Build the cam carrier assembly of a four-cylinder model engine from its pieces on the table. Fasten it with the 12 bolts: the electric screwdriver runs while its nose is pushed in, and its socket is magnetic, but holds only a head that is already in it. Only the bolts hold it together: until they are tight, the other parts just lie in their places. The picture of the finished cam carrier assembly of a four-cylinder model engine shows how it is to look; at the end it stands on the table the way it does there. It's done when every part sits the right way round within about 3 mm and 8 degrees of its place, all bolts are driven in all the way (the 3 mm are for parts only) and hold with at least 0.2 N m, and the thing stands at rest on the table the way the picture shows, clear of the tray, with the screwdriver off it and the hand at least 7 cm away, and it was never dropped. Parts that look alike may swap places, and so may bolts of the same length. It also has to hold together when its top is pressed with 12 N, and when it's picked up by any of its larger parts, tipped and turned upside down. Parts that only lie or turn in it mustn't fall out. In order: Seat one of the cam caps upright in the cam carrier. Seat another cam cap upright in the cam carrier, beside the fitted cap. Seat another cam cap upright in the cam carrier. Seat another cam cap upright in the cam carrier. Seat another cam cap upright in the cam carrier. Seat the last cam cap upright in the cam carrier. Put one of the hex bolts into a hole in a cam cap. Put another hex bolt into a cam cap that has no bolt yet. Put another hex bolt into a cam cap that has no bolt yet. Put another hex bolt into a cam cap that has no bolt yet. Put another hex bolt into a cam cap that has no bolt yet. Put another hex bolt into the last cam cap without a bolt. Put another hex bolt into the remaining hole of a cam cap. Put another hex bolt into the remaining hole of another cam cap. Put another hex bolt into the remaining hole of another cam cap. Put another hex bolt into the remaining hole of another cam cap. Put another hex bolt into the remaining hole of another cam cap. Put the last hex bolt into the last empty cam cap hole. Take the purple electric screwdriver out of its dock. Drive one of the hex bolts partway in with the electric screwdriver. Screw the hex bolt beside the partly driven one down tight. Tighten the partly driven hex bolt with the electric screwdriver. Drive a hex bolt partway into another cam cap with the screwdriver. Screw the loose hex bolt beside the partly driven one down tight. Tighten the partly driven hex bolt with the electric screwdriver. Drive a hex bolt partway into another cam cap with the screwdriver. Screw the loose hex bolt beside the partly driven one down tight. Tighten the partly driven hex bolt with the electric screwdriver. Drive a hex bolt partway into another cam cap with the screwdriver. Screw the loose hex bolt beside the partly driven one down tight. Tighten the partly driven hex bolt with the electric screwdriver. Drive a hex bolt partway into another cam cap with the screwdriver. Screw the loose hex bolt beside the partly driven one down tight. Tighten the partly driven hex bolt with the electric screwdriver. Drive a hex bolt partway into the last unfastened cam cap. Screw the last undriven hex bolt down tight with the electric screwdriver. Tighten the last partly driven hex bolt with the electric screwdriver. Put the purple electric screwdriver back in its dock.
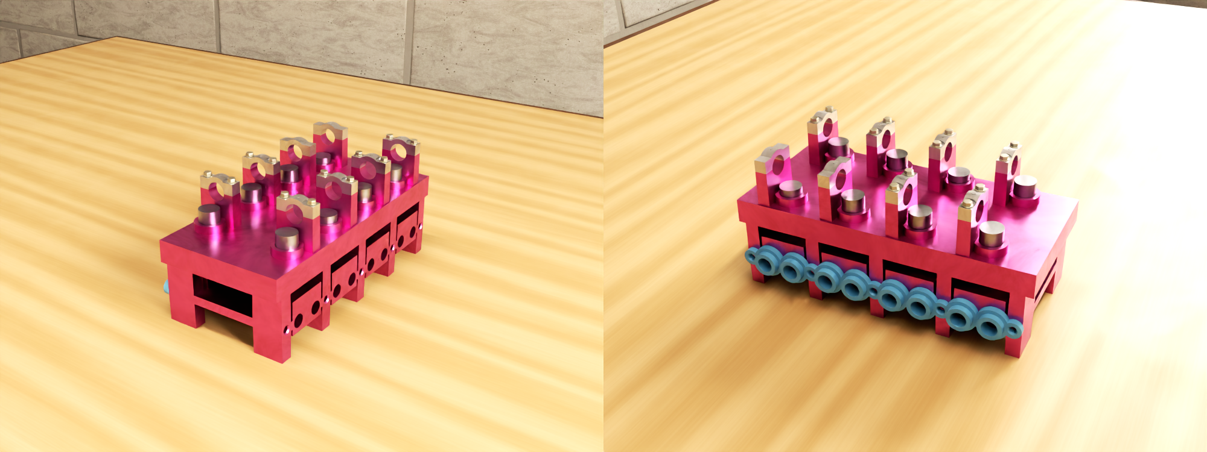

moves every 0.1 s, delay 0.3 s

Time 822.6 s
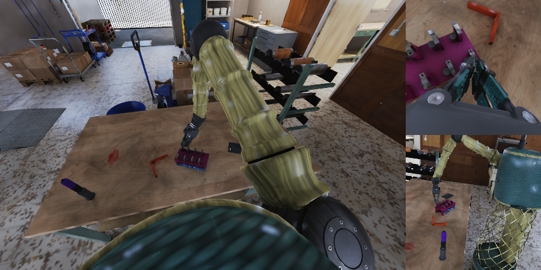C546 R472686404455584470447502585007e508527374 E473547

hold
hold
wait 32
R500501499500500500505
hold
hold
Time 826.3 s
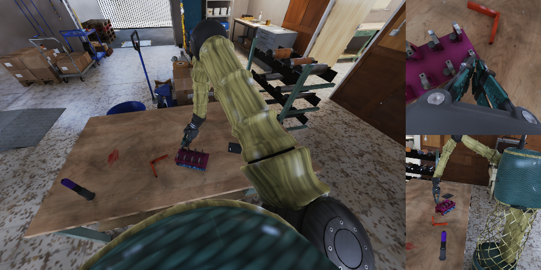C546 R472686404455584471447501585007e508526374 E473547

hold
hold
hold
hold
hold
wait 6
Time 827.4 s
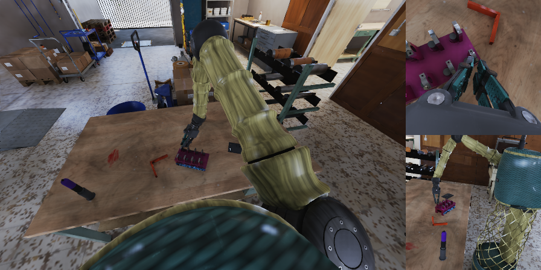C546 R472686404455584471447501585012e508527374 E473547

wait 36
R500498500
R500496500
R500492500
R499488500
R501484501500498499500
R506481502501493497500
R511482503503486496500
R517484505505479494500
